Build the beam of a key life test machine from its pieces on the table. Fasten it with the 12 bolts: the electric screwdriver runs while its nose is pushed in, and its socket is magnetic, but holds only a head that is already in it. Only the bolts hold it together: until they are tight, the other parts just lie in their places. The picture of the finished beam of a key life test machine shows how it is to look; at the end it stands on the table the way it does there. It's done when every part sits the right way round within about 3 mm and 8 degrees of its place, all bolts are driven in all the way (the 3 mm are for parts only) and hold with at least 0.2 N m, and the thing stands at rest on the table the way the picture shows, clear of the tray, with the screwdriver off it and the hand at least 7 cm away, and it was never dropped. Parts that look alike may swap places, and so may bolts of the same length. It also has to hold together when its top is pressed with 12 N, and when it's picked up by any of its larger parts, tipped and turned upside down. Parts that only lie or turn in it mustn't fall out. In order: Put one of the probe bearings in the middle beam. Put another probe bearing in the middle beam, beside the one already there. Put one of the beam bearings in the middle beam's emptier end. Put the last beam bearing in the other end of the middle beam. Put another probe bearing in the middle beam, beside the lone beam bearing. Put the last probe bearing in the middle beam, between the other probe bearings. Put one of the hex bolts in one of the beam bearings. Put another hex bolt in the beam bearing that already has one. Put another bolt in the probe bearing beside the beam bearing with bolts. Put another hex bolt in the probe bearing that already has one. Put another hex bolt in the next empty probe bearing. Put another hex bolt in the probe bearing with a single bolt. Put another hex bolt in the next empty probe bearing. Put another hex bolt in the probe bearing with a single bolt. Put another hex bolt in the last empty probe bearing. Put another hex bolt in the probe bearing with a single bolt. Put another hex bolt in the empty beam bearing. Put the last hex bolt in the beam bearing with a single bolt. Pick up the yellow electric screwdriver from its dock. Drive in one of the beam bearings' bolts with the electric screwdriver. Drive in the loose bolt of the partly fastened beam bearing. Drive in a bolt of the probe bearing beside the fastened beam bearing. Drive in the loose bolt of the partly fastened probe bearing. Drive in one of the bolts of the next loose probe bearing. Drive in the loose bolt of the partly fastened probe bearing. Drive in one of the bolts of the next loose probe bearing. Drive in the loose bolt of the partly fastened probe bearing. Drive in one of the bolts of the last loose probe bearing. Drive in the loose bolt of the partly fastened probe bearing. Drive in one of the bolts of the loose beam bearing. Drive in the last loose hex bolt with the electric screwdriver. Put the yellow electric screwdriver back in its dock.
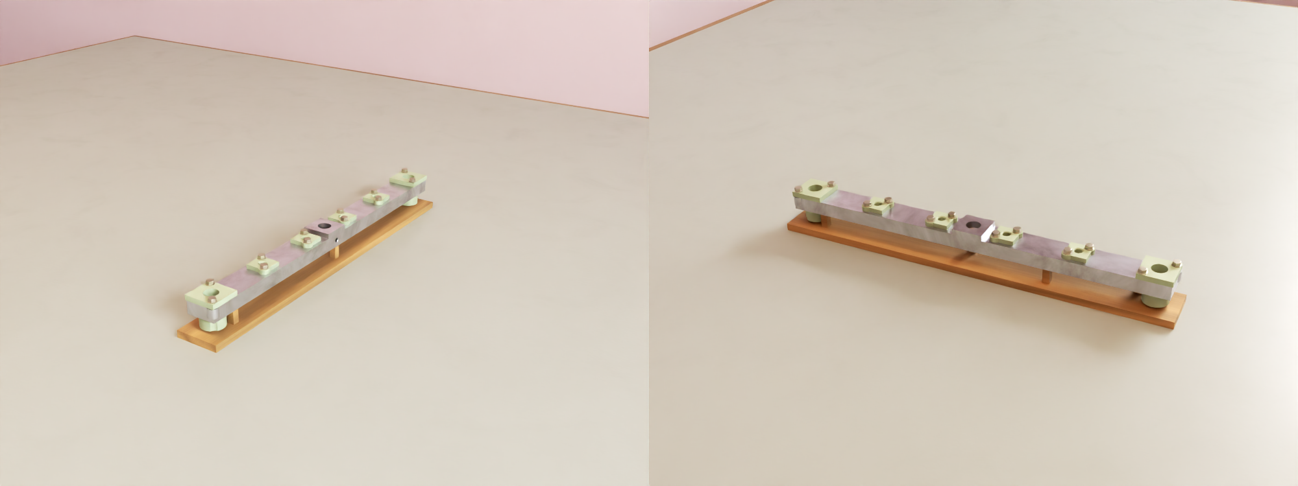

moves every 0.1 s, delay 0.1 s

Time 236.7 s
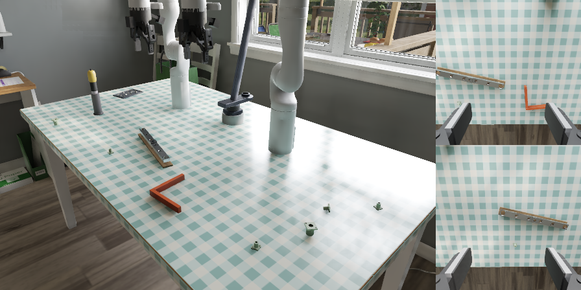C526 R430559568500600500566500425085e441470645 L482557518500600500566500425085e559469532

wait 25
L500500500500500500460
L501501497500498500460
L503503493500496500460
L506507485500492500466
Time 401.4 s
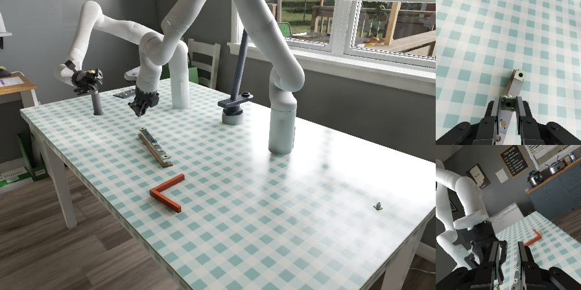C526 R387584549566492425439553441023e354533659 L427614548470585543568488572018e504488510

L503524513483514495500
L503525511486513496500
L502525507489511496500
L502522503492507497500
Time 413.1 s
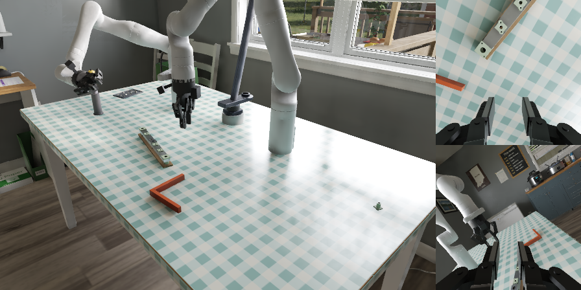C526 R387584549566492425439553441023e354533659 L477608509500600499530501595034e528473534

L544495471500487499500
L544495471500487499500
L544496471500487499500
L545497472500487500500
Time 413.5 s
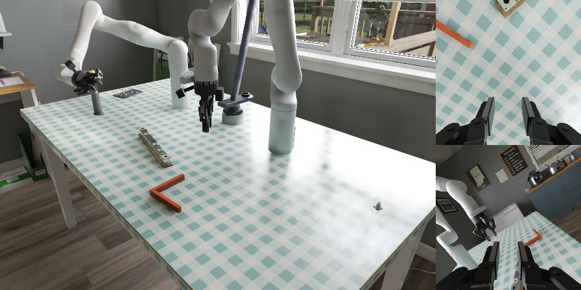C526 R387584549566492425439553441023e354533659 L496606496500600499512501599034e540471530

L547498473499487500500
L547497474499487499500
L546497475500487499500
L546498475500487499500
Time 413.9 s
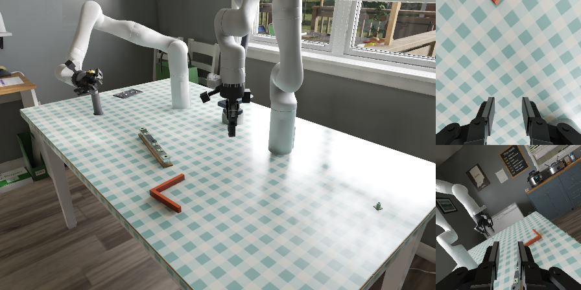C526 R387584549566492425439553441023e354533659 L516605485500600499492501600034e550469530

L546500476500487499500
L546501474499487500500
L547501473499487500500
L547501474500487499500
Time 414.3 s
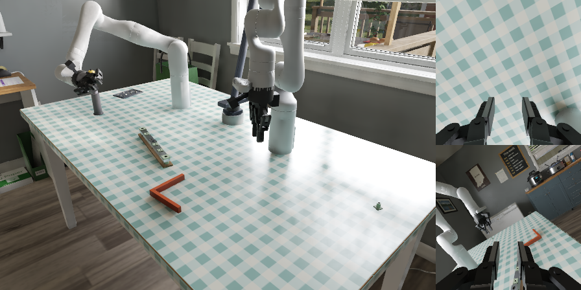C526 R387584549566492425439553441023e354533659 L536605475499600499473501596034e553469528

L546502475500487499500e484502485
L546503475500487499500
L547503475500487499500
L547503477500487499500
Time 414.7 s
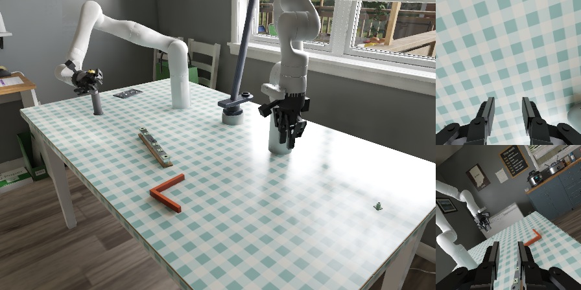C526 R387584549566492425439553441023e354533659 L555606465500600500456500590034e546471520

L547503478499487499500
L547504478499486500500
L547506478500486500500
L547507479500487500500
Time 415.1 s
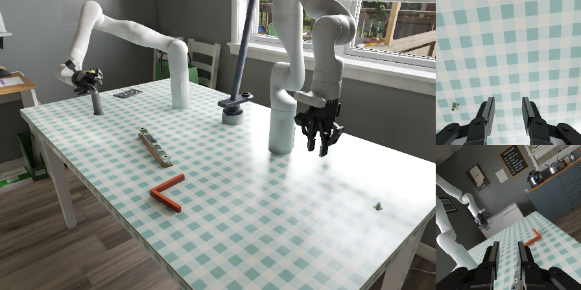C526 R387584549566492425439553441023e354533659 L575608456500600500439500579034e543474504

L547509480500487500500e505516455
L548510483500487500500
L548511486500487500500
L548514490499487500500
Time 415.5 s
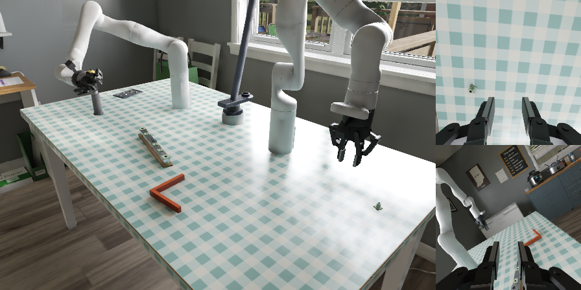C526 R387584549566492425439553441023e354533659 L596612449500600501425500566034e548481485

L546519493499488499500
L541522496499489499500
L533524497499491500500e522520470
L524523500500493500500
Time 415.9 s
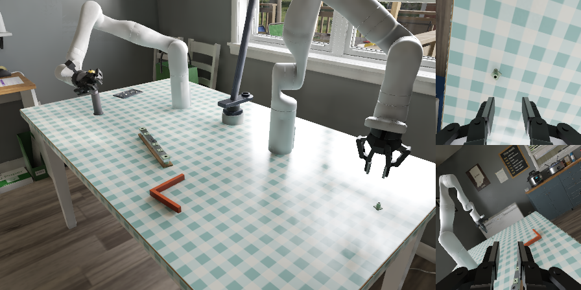C526 R387584549566492425439553441023e354533659 L613621446500600500415500553034e558490471

L516521501500495500500
L508515501
L502510501
L499505500
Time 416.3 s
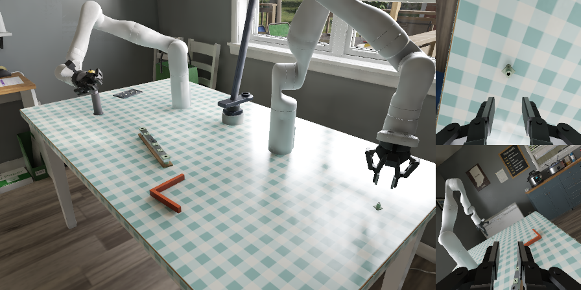C526 R387584549566492425439553441023e354533659 L617628447500600501413500549034e563494465

hold
L500500500
hold
hold
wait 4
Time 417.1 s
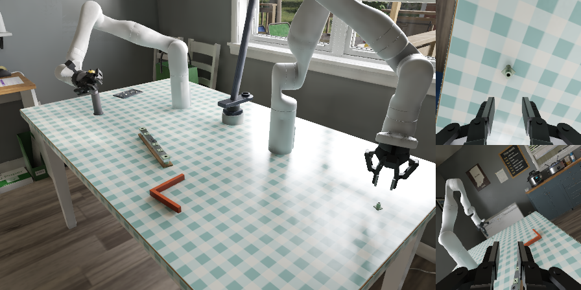C526 R387584549566492425439553441023e354533659 L617628447500600500413500549034e563494465

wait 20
L499502499500500500489
L497506497
L496511494
L495515490
L495518489
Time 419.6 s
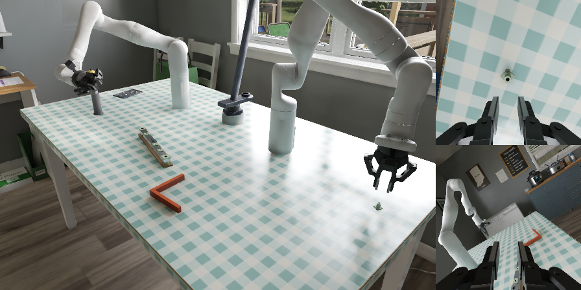C526 R387584549566492425439553441023e354533659 L616632445500600500413500549023e563497462

L495518492
L497516496
L498512498
L499509500
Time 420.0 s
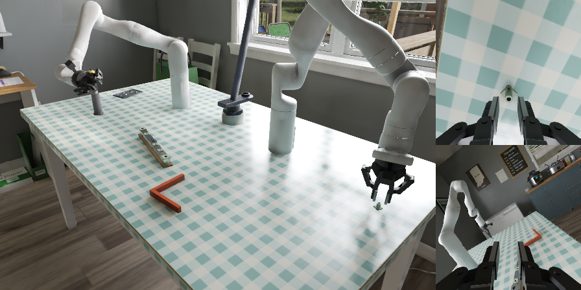C526 R387584549566492425439553441023e354533659 L614639442500600501413500549023e564501458

L500505500
hold
L500501500
hold
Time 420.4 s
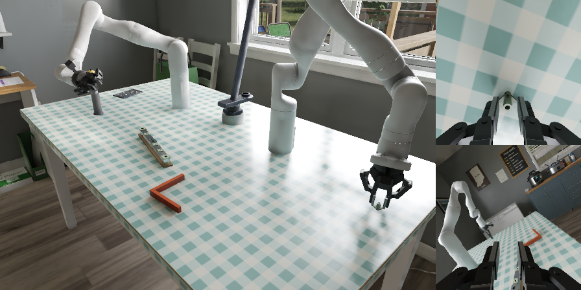C526 R387584549566492425439553441023e354533659 L614641442500600500413500549023e564502458

hold
L500500500500500500476
hold
hold
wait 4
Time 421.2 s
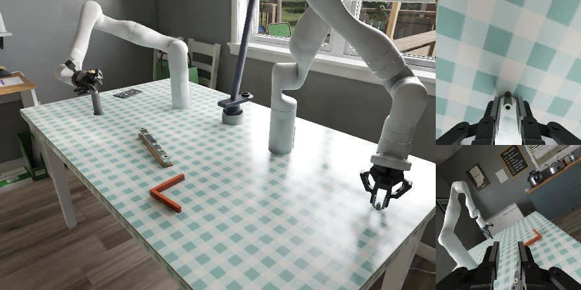C526 R387584549566492425439553441023e354533659 L614641442500600500413500549010e565502458

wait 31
R500500500500500500510
R502500499500499499500 L500498500
R505499496502499498500 L501495500
R511499490504498496500 L499488500
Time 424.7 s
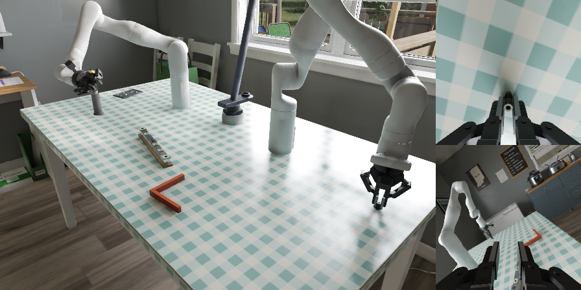C526 R387584549566492425440554441028e354533658 L614640442500600500413500549009e564501458

R517498485507496494500 L496482500501500502500
R523500479510495492500 L490474501502500505500e493490510
R526499473512494491500 L485469503504501508500
R530499469514494489500 L478466504505501511500
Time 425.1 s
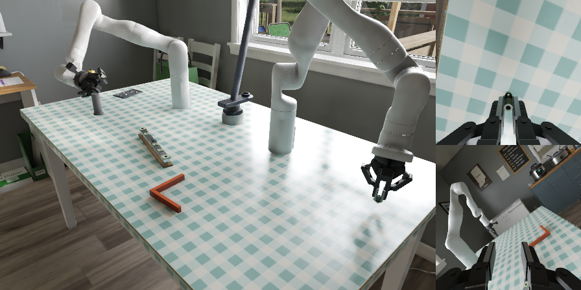C526 R395584542570494429449566445033e356531648 L611632442496600502413495549009e562496463

R531498468515494489500 L472468508506501513500
R532498467516494489500 L466471510506501514500
R532496466516494489500 L460474510507502515500
R532496466516494489500 L455478511507502515500e498497504
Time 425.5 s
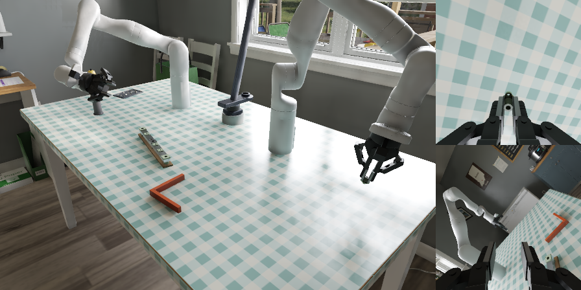C526 R408583528576497435466584457033e360528631 L599618446478597509416477549009e562492468

R531497466516494490500 L453481512507501515500
R531497467517494491500 L452484512506501515500
R532497468517495491500 L453486511506501516500
R532498469517495491500 L453487512506501516500
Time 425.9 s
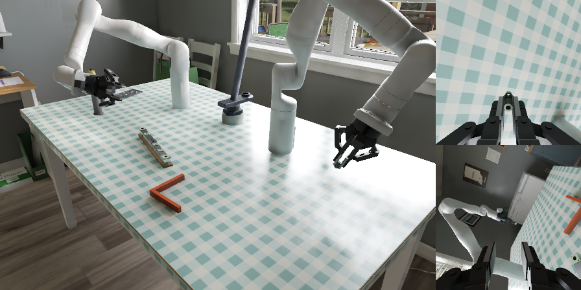C526 R422581513582501442483596477033e367527615 L579610451459590518424456548009e561490470

R532500469517495491500 L455487513506501515500e500503496
R534499469518495491500 L454488514506501515500
R534499470518496492500 L454488514506501516500
R535500472518496493500 L454489515506501515500
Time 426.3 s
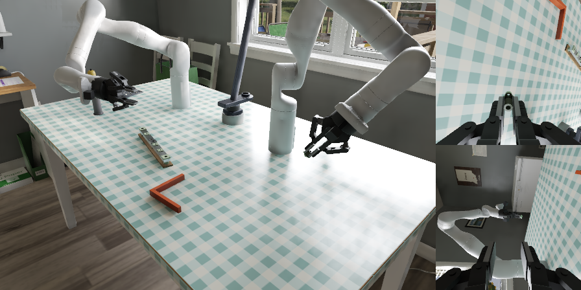C526 R436581500586503449497600502033e376529600 L560605456442577526436437544009e560491469

R534501474518496493500 L454489514505501515500
R534501476517496494500 L453489514505501515500
R534502478515497495500 L453489512505501515500e494507492
R531502482512498496500 L452489512505500515500
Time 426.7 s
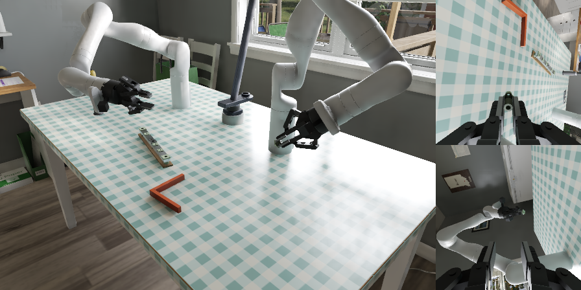C526 R450581489590507456506596528033e386531587 L540600462428561533452422540009e558492468

R526502486509499496500 L452490512506500515500
R518501490506499498500 L453489511505500515500
R511502494 L452488512505500515500
R506501497501500500500 L453488513505500515500
